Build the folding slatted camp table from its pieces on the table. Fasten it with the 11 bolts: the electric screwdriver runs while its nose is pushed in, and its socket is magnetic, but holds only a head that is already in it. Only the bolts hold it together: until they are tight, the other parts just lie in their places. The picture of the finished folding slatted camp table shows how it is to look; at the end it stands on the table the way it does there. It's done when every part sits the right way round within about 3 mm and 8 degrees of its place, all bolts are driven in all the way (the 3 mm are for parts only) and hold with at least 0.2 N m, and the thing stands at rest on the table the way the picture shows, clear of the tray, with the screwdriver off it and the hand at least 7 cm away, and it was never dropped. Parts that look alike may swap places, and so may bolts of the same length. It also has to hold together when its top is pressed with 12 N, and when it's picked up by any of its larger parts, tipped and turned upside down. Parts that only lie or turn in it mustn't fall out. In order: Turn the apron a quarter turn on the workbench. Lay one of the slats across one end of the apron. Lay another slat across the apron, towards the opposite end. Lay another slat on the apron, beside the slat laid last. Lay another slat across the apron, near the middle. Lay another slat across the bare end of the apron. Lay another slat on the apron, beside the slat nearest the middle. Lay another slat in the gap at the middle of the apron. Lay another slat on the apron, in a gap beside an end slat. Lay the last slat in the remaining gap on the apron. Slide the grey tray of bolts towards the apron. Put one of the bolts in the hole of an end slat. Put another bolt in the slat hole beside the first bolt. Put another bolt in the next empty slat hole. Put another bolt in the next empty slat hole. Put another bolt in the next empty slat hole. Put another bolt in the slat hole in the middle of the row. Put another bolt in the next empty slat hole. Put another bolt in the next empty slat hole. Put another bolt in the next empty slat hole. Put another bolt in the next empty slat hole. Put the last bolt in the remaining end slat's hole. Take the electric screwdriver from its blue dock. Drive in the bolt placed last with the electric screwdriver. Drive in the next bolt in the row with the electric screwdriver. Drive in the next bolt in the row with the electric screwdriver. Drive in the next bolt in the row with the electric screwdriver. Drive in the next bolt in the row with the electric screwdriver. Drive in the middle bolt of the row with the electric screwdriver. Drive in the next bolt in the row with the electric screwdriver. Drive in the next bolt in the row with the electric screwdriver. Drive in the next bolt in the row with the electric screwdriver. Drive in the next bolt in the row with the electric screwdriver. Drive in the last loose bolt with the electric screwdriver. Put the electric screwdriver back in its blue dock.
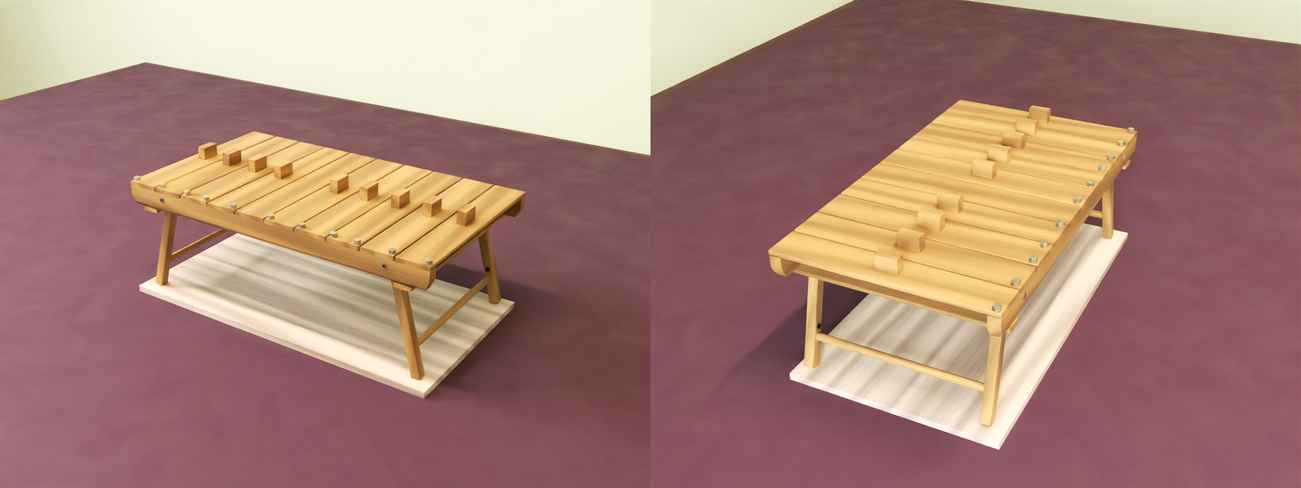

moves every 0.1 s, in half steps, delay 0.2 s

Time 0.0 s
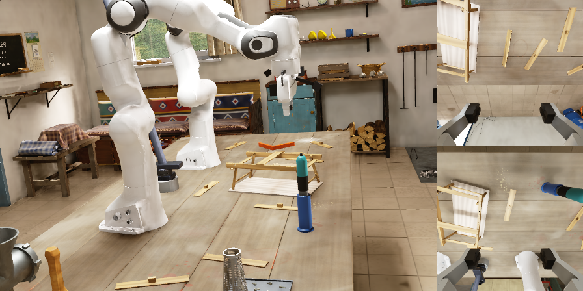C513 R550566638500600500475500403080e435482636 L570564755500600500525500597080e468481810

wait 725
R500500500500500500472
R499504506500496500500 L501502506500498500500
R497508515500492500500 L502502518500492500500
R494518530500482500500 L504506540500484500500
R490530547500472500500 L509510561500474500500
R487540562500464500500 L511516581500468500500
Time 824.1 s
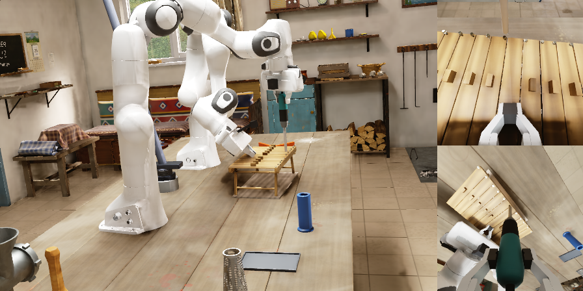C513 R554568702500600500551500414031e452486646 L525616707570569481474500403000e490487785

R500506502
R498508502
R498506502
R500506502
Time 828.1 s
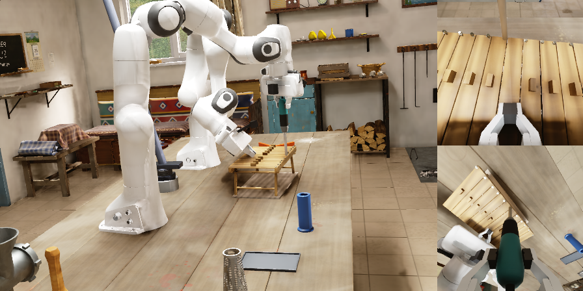C513 R554572703501600500551499414031e454486647 L525616707570569481474500403000e490487785

hold
hold
hold
hold
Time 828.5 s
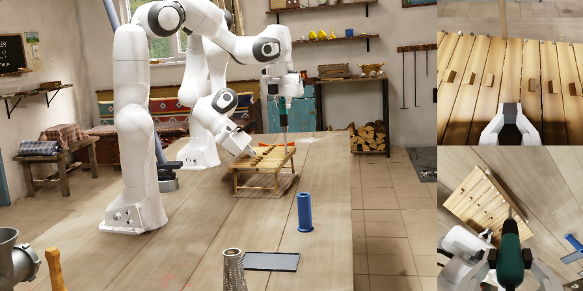C513 R554573703501600500551499414031e454486647 L525616707570569481474500403000e490487785

R498512500
hold
hold
hold
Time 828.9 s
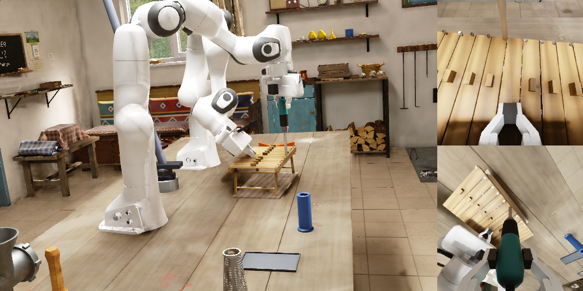C513 R554573703501600500551499414031e454486647 L525616707570569481474500403000e490487785

hold
hold
hold
hold
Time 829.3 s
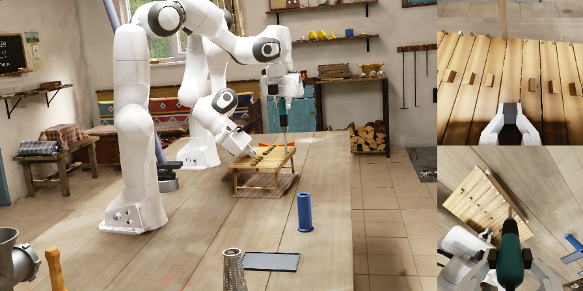C513 R554573703501600499551499414031e454486647 L525616707570569481474500403000e490487785

hold
hold
hold
hold
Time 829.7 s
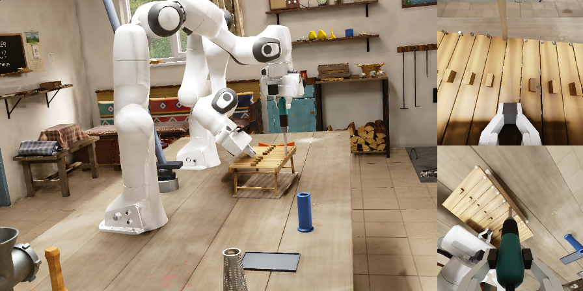C513 R554573703501600499552499414031e454486647 L525616707570569481474500403000e490487785

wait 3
R498502500
R498492500
R498498500
R498510500
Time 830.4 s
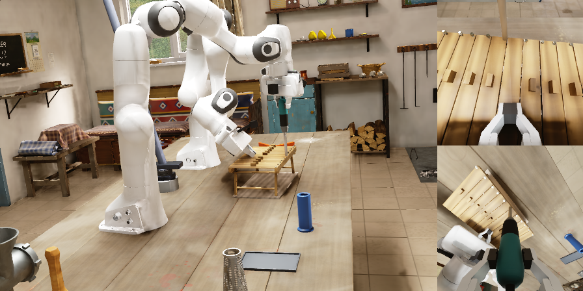C513 R554572703501600499551499414031e454486647 L525616707570569481474500403000e490487785

R500514500
R500514500
hold
hold
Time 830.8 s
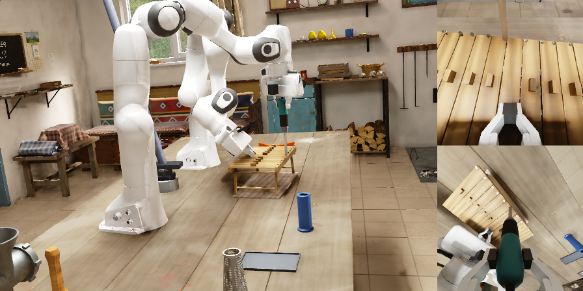C513 R554573703501600499551499414031e454486647 L525616707570569481474500403000e490487785

R498502500
R498494500
R498484502
R501476506
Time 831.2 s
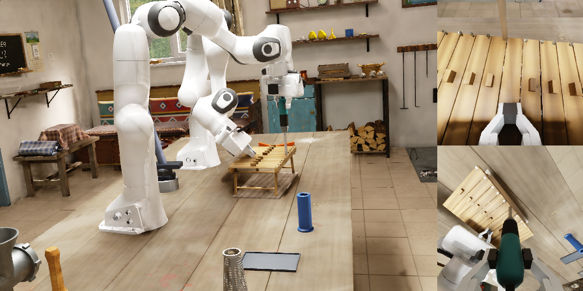C513 R554572703500600499551499414031e454486647 L525616707570569481474500403000e490487785

R508474519
R515482532
R513494534
R510496527
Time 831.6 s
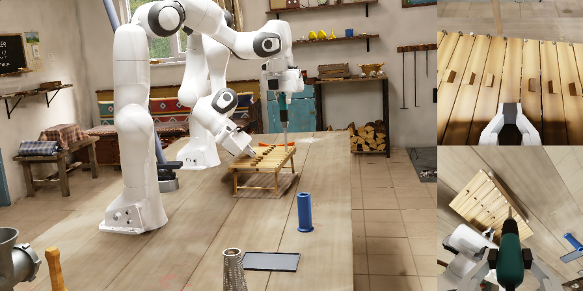C513 R555568705500600500551500414031e454486647 L525616707570569481474500403000e490487785

R507498513
hold
hold
hold
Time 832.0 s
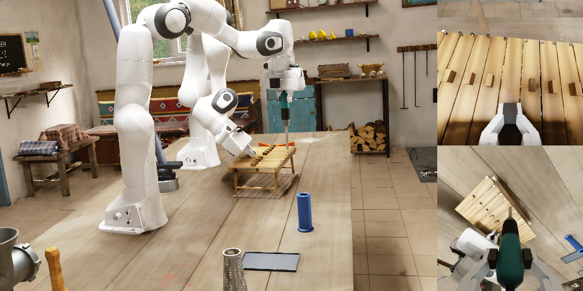C513 R557568710500600500551500414031e458488649 L525616707570569481474500403000e490487785

hold
hold
hold
hold
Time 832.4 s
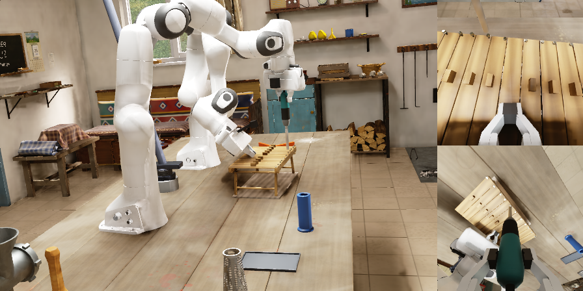C513 R557568710500600500551500414031e458488649 L525616707570569481474500403000e490487785

hold
hold
hold
hold
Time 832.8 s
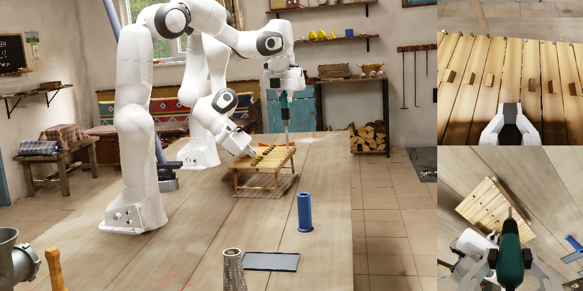C513 R557568710500600500551500414031e458488649 L525616707570569481474500403000e490487785

hold
hold
hold
hold
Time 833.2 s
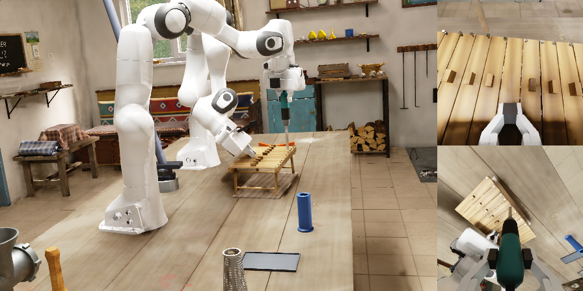C513 R557568710500600500551500414031e458488649 L525616707570569481474500403000e490487785

hold
hold
R500500500
R502506500
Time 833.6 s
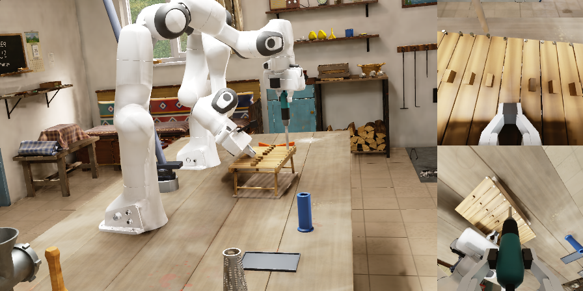C513 R557568710500600500551500414031e458488649 L525616707570569481474500403000e490487785

R502510500
R502510500
R502508500
R500508500
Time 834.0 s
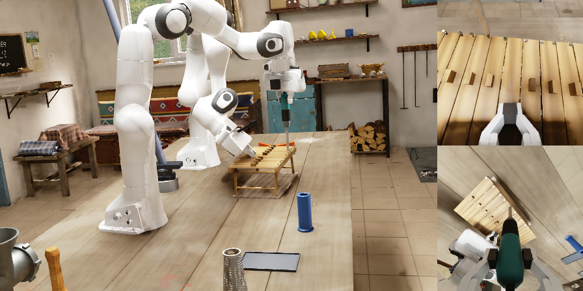C513 R557569710500600500551500414031e458488649 L525616707570569481474500403000e490487785

R500508500
R500510500
R500514500
R500514498
